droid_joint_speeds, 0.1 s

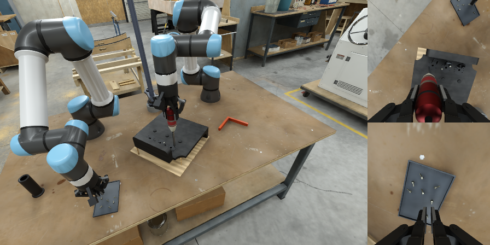R joints -14 17 115 122 89 160, 550 -399 53, -17 6 -98, 10 -99 -8, 8. L joints 34 17 80 97 90 -12, 492 -37 282, 0 0 -100, -72 -69 0, 37. Camera 1076 -218 724, -72 29 -63, 41 91 -5

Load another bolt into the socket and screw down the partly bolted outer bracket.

[0.06, 0.05, -0.08, -0.11, 0.16, 0.25, 0.89, 0.00, 0.00, 0.00, 0.00, 0.00, 0.00, 0.68]
